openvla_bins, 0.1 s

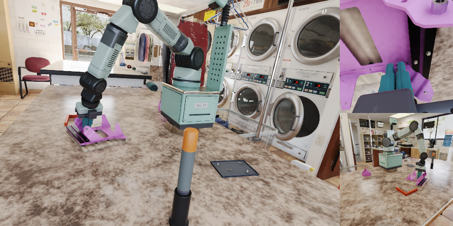R -368 57 822, -36 76 54, -74 13 -66, 6. Camera 371, 10 -95 -28

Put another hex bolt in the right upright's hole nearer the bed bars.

127 129 128 128 128 128 0
